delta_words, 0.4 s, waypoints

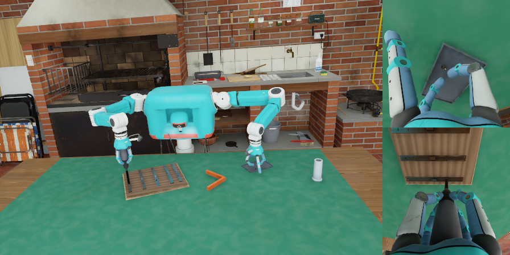R -380 622 1329, -1 100 1, -48 0 -88, 22, tips 0 -17 123, 16 0 123, 0 19 122, -18 0 123. L 300 761 1451, 0 100 0, -100 0 -5, 12, tips 0 13 111, 94 0 111, 0 -13 111, -96 0 108. Base. Camera 1543, -2 33 94, 100 7 0

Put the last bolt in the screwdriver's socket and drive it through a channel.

R down 6 near 1 close 14t501522486i470497480m505471481r528498482 L right 0 open 1t500500500i503500497m500500500r500500500 B500500500
